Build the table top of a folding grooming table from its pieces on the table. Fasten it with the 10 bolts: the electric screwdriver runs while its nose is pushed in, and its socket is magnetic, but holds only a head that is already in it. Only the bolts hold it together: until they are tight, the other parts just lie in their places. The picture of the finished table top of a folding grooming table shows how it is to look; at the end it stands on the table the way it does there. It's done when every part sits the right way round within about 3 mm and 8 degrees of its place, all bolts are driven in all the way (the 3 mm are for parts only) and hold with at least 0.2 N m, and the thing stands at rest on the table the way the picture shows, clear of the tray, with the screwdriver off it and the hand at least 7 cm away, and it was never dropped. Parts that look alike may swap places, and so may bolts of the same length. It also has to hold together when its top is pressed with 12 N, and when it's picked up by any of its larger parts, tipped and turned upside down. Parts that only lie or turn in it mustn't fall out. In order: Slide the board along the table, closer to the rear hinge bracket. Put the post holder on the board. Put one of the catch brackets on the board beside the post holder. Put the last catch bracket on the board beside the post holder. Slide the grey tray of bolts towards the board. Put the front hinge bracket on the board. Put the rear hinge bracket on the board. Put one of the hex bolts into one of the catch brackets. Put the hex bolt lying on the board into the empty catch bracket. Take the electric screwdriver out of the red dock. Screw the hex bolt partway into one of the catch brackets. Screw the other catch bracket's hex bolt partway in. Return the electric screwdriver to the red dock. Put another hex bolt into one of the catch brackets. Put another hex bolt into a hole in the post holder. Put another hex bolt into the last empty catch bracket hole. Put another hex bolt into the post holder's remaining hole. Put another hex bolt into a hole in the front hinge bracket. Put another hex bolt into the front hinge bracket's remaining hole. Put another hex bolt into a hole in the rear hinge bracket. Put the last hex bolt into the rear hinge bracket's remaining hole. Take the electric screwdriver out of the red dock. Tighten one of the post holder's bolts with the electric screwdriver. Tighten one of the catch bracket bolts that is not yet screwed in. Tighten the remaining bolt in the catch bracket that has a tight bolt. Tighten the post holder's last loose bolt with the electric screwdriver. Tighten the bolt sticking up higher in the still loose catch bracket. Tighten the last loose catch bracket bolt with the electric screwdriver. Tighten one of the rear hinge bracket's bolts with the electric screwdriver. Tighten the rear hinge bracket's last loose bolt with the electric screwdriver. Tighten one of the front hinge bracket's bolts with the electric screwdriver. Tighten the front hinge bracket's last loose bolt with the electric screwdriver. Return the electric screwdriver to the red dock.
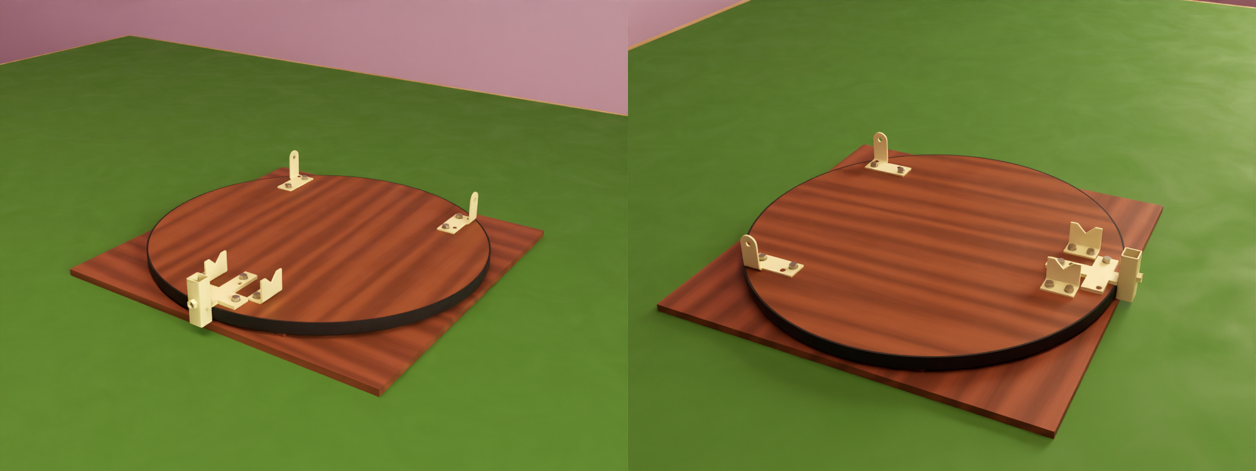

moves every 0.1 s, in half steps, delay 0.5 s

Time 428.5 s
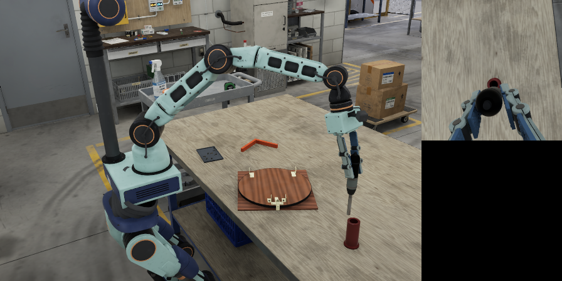C524 R598649513518595475422499438030e504571564

hold
hold
hold
hold
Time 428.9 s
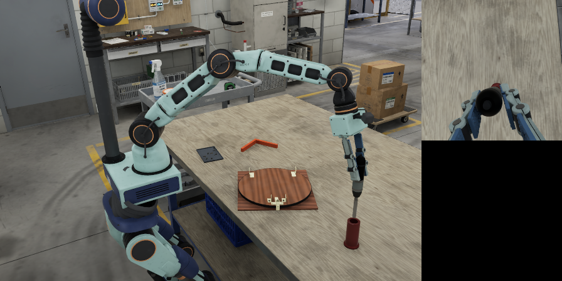C524 R600649511519595475423499436030e506574561

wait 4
R500500500
R500504500
R500512502
R500522502
R500534502
R500546502
R498552502
R500550500
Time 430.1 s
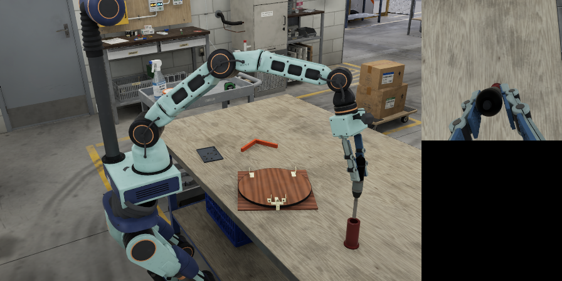C524 R600650511519595475423499436030e506574561

R500546500
R498542500
R498534500
R498528500
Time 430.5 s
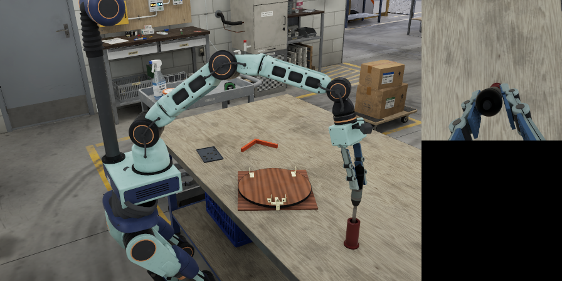C524 R600659511519595475423499436030e507575562

R498524500
R500518502
R500512502
R500508500
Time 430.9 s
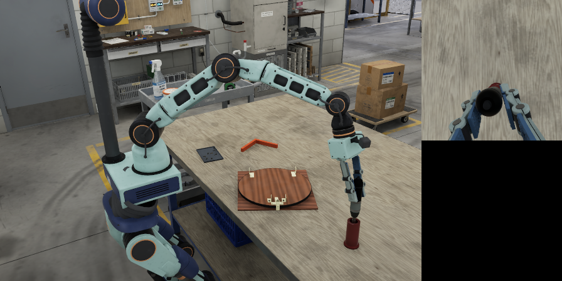C524 R600669511519595475423499436030e509578562

R500504500
hold
R498500502
hold
